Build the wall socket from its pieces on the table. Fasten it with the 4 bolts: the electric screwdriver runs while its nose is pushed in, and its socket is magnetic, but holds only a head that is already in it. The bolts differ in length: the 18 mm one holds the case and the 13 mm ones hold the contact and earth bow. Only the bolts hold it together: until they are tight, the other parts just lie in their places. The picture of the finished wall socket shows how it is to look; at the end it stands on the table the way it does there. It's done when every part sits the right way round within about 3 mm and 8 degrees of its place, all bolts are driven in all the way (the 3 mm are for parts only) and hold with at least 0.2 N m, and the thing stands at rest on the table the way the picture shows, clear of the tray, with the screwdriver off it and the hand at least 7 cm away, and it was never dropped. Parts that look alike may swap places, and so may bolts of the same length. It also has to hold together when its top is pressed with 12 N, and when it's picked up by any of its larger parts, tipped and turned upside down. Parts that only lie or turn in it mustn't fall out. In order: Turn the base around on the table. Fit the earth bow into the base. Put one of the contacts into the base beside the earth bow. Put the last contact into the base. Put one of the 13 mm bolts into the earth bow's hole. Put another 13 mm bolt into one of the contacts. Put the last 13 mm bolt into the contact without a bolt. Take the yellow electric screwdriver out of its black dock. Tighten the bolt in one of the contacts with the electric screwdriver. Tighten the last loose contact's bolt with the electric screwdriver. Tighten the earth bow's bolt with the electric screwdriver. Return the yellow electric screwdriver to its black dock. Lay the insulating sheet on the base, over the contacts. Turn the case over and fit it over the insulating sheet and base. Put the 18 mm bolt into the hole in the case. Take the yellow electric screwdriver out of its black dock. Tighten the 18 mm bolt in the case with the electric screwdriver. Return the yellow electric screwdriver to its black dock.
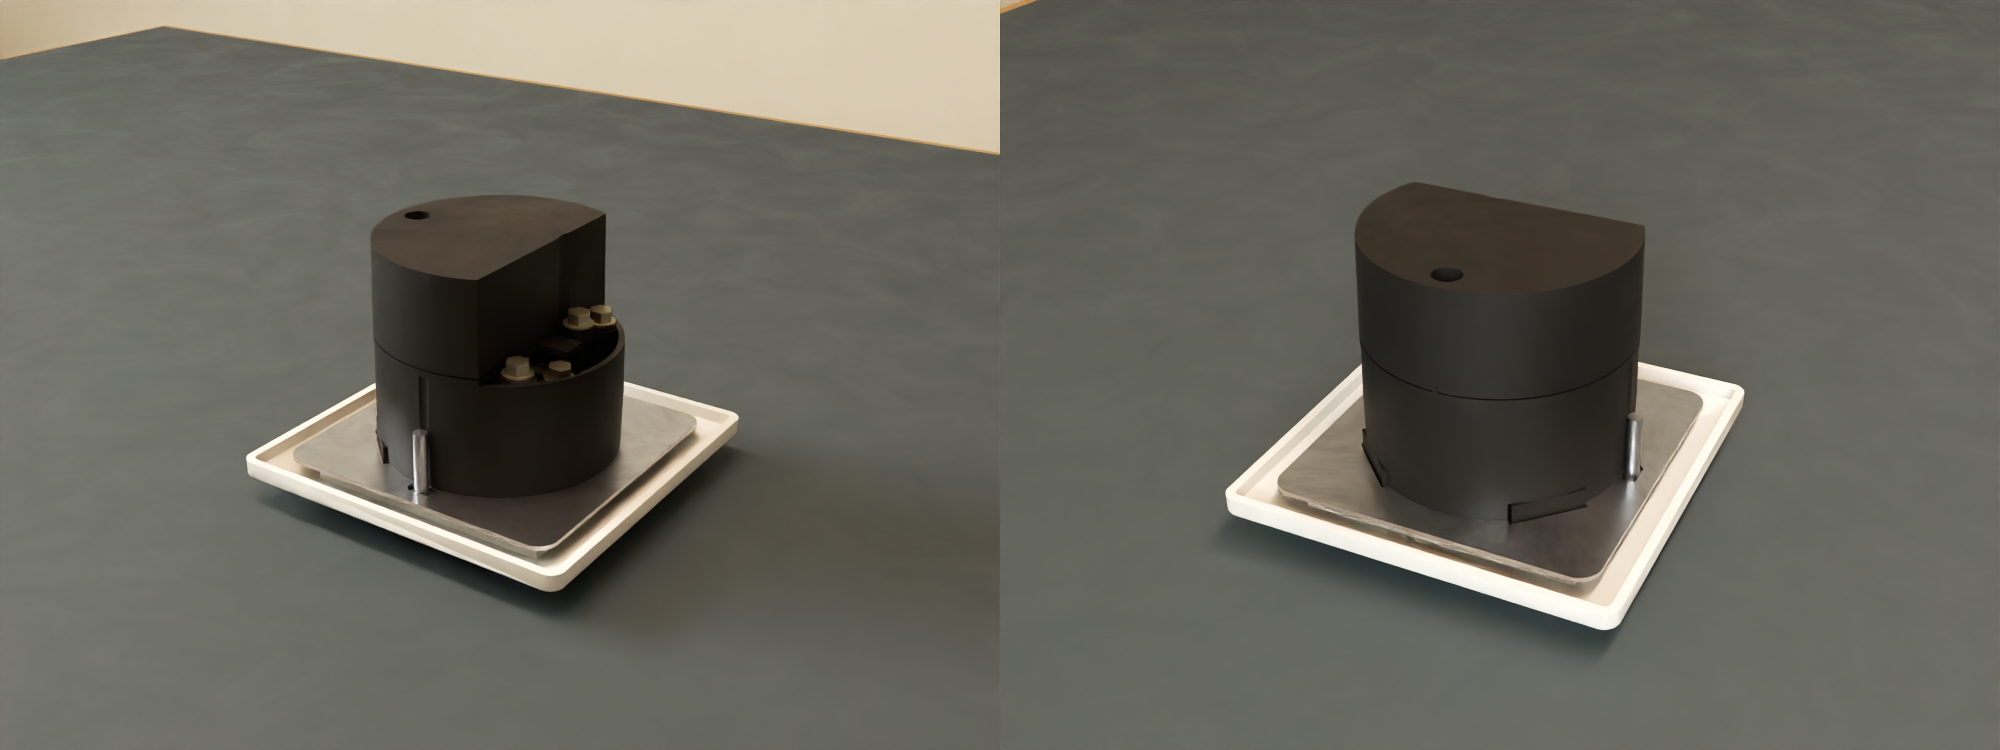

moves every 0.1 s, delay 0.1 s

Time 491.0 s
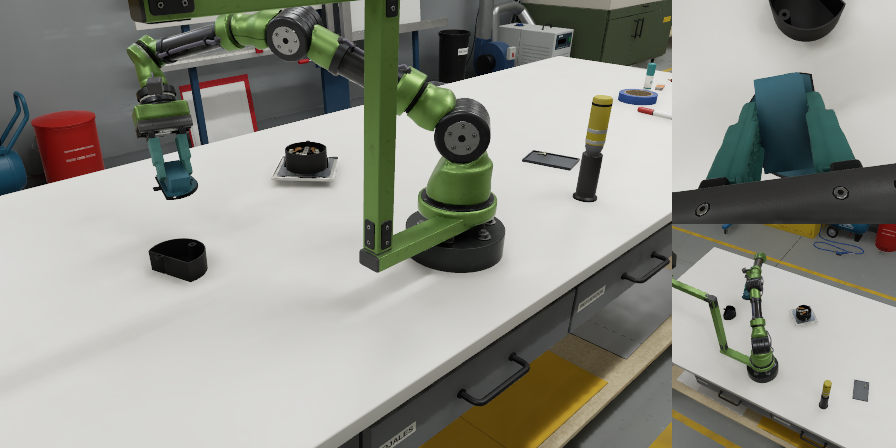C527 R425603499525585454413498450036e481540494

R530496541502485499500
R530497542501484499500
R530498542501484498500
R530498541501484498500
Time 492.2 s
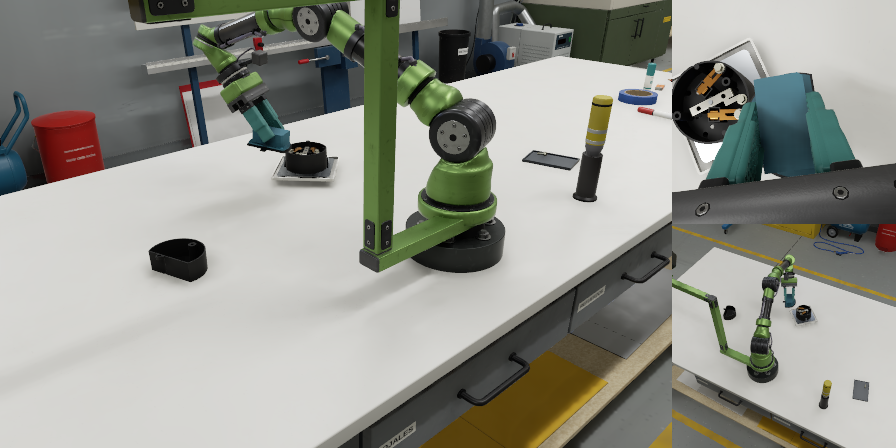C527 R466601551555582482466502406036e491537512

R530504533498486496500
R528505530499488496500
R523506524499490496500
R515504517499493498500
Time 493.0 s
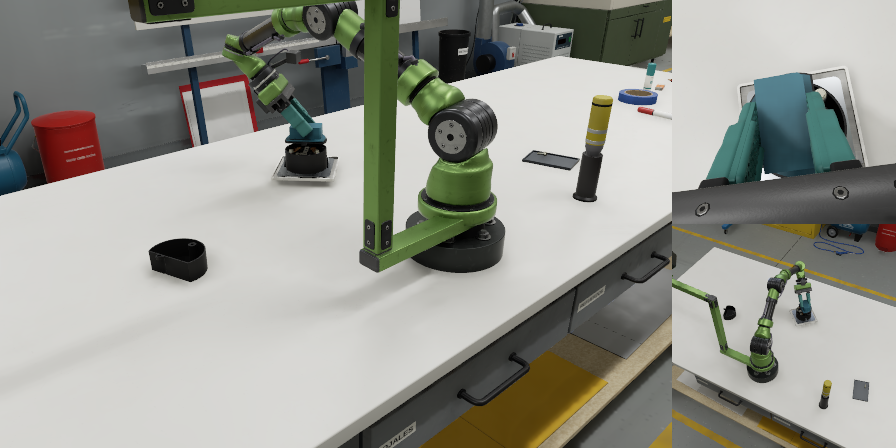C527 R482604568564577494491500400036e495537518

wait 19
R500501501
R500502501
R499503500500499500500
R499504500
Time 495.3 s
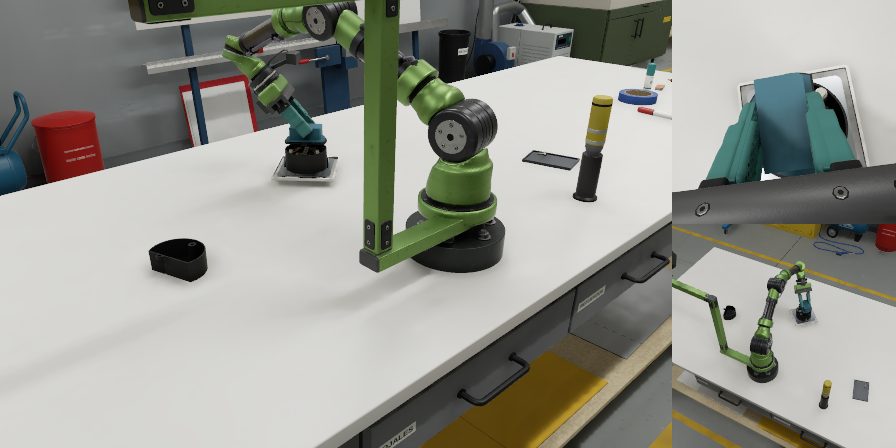C527 R482605569564577494491500400036e495537518

R500504500
hold
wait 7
R500501500
R500502500
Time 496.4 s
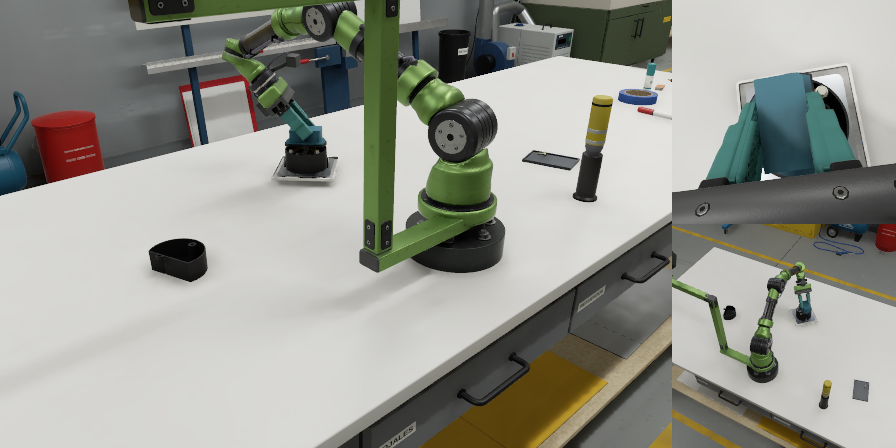C527 R482606569564577495491500400036e495537518

R500503499
R499504500
R499505500
R500499500
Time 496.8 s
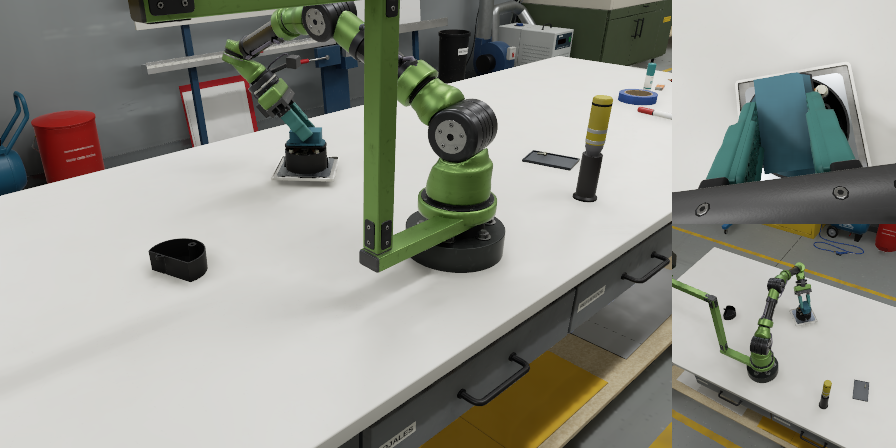C527 R481607569564577495491500400036e494538518

hold
hold
hold
hold
hold
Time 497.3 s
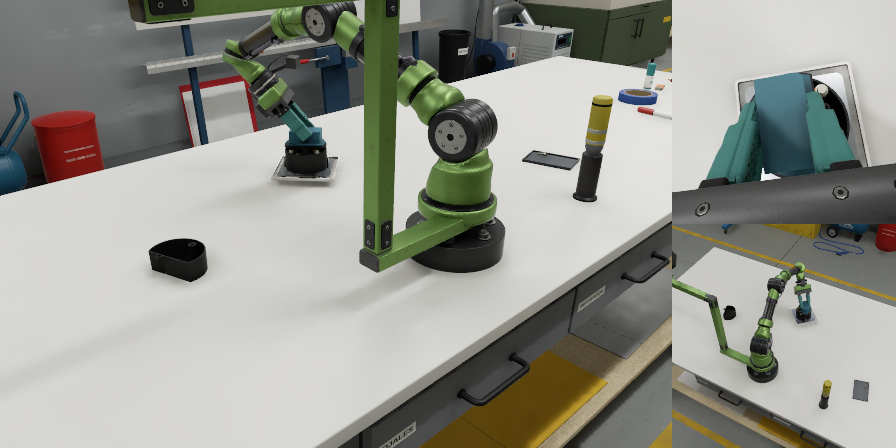C527 R481607569564577495491500400036e494538518

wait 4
R500500500
hold
R501501499
R502501499
R501500500
R500500501
R500500500
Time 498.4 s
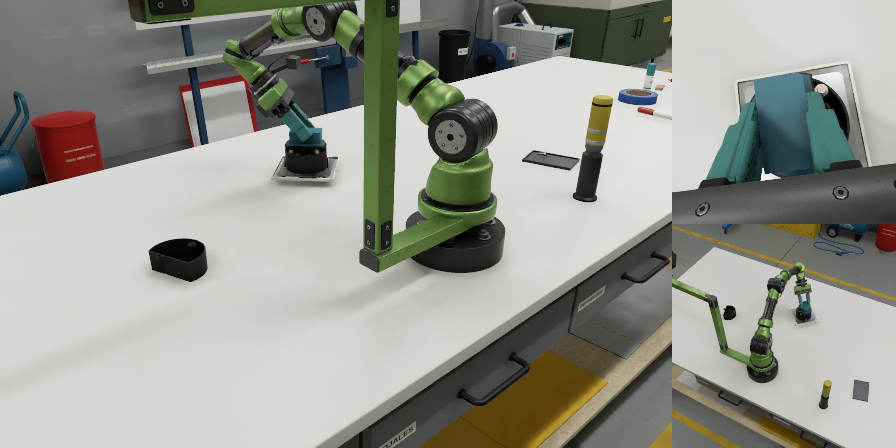C527 R481607568563577495491501400036e495537518

R501500498
R500500498
R499500498
R500500500
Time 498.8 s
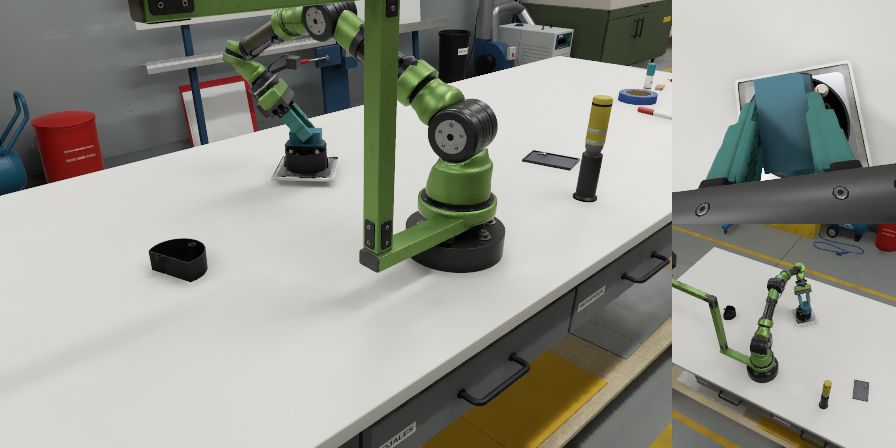C527 R481607568564577495491501400036e495537518

R501500501
hold
R501500500
hold
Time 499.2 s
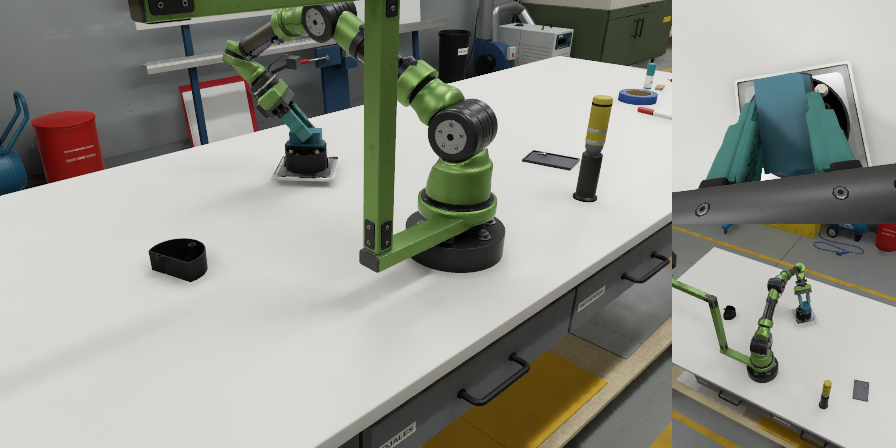C527 R481607569564577495491500400036e494538518

R500501499
R500502499
R500503500
R500503500
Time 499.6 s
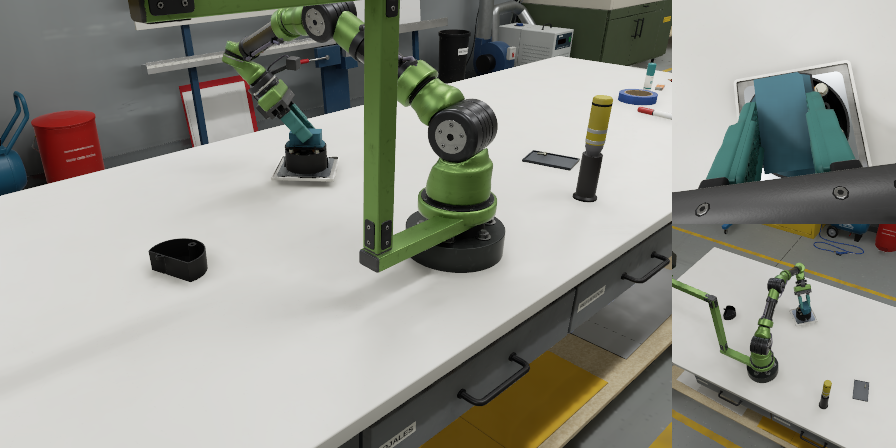C527 R481608568564577495491500400036e494538518

hold
R500500500
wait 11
R500501500
R500501501
hold
R500501499
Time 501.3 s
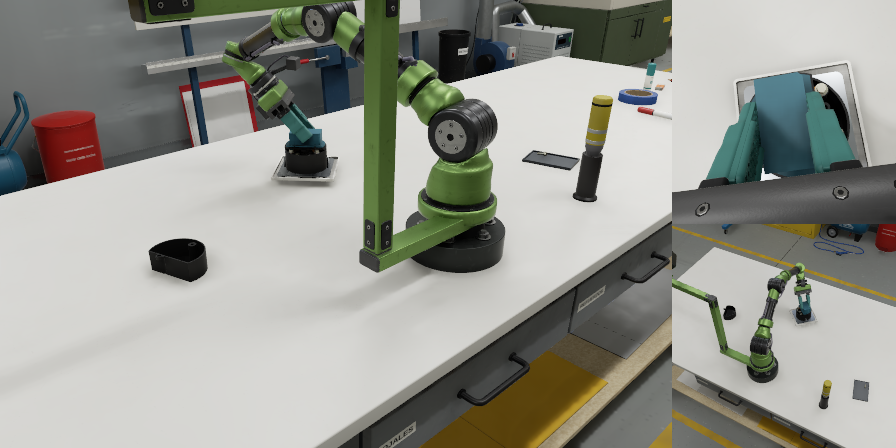C527 R481608568564577494491500400036e494538518

hold
R500501500
R500501501
R501501501
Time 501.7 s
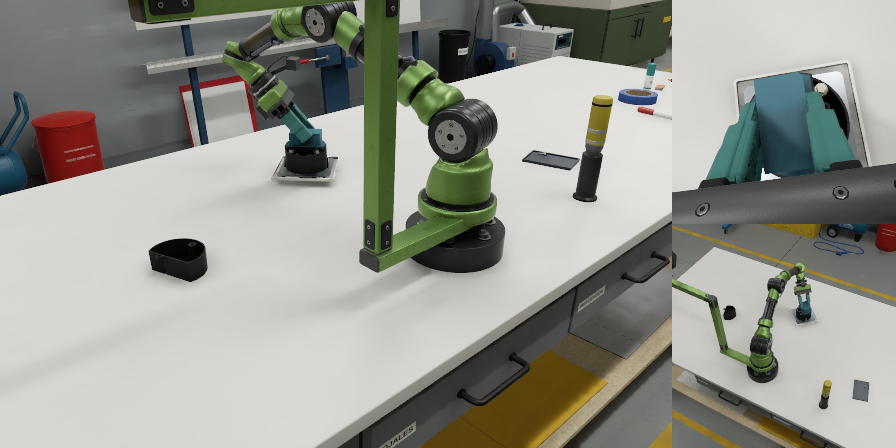C527 R481608568564577495491500400036e494538518

hold
R500501500
hold
hold
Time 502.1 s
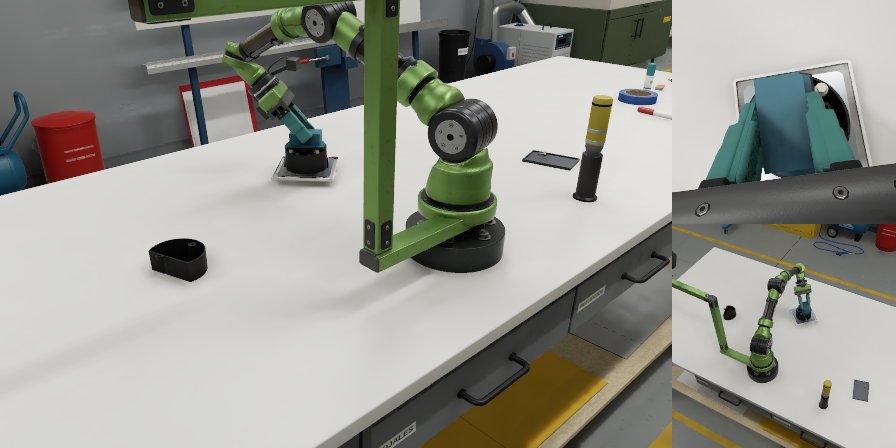C527 R481608568564577495491500400036e494538518

R501500500
R501501500
R500502500
R500503500
R500502500
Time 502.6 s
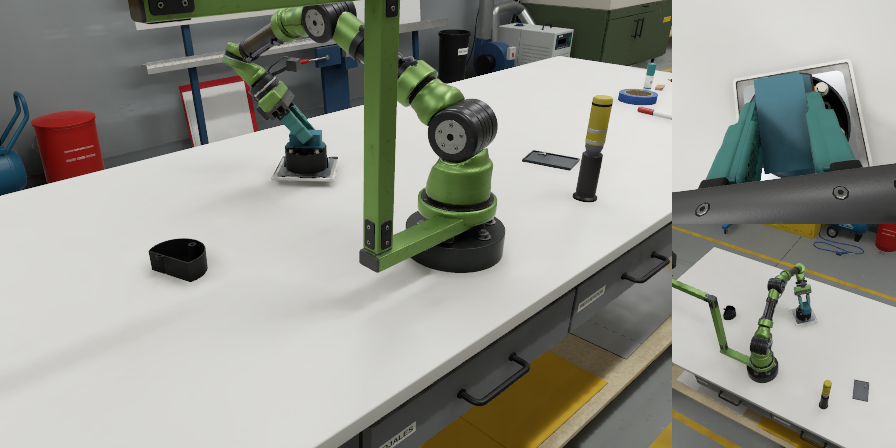C527 R481609568564577495491500400036e494538518

R500502500
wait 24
R500503500500500500515
R500503500500500500514
hold
hold
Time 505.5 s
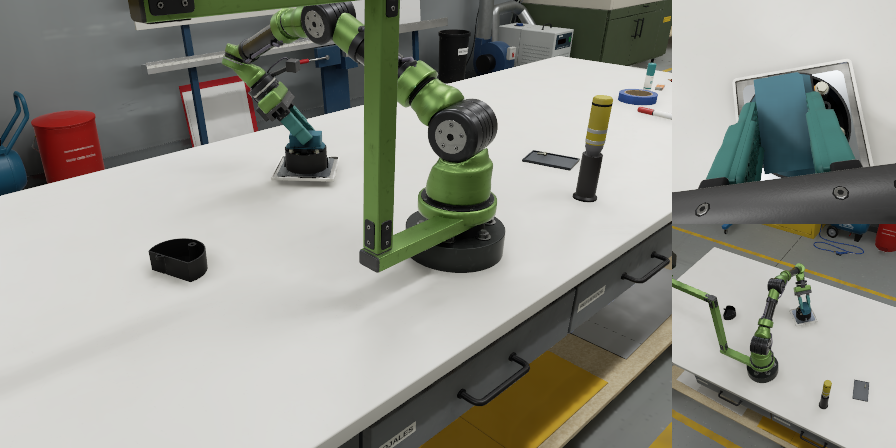C527 R481609568564577495491500400036e494539518

hold
hold
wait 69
R499497500
R498494500
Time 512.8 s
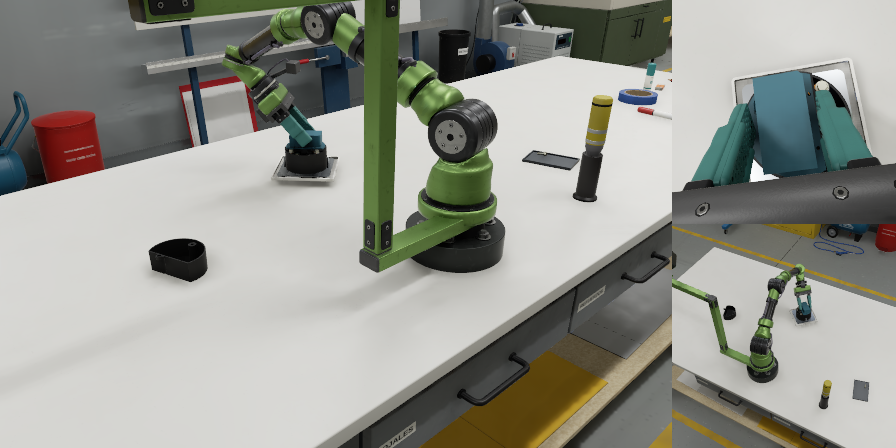C527 R481610568564577495491500400050e494539518

R496488500
R494483500500500500540
R490480497502500501540
R488482492503500501540
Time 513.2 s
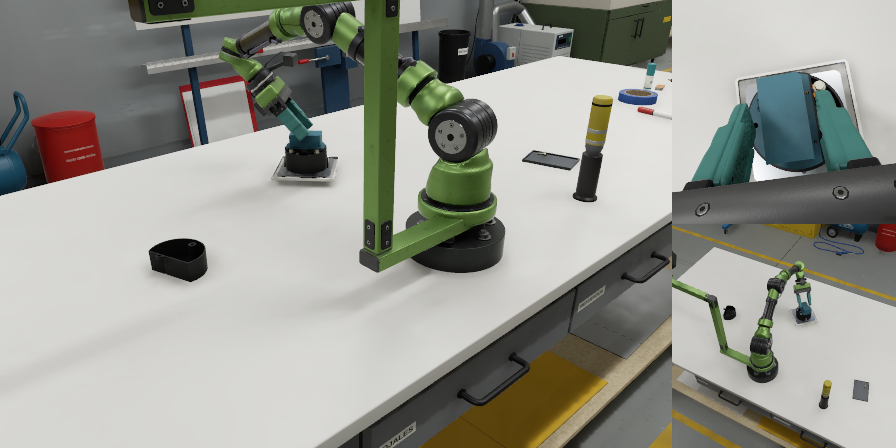C527 R480605568564577495491500400050e494538518

R485487483505500501540
R483494474508499502540
R481499467510499503500
R481502463511499504500
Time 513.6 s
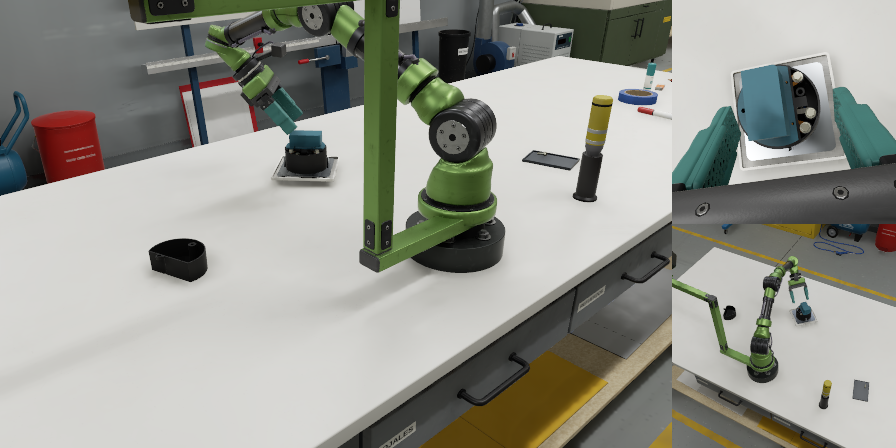C527 R473599561562578501492508401083e493533511

R480504461511499506500
R480505459511499508500
R481505459511500509500
R481505458510501510500
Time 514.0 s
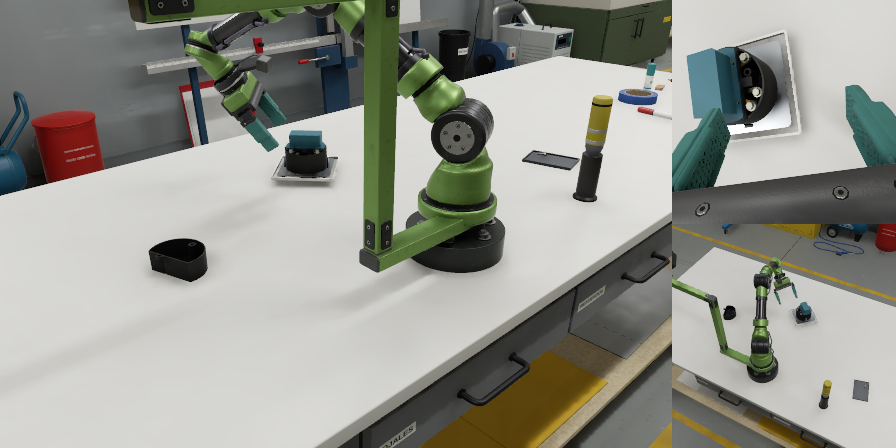C527 R465601545555582516492524403094e495524499

R481505457509501512500
R481505454508501513500
R481505454507502514500
R482505454506502515500
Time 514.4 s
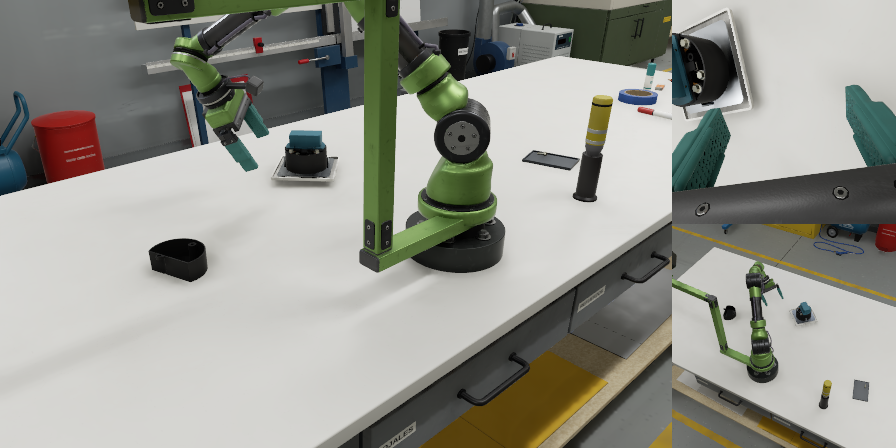C527 R457603526540587528486536408094e499517488

R482505454504503516500
R482505453502503517500
R484505453500504516500
R486505453499504516500
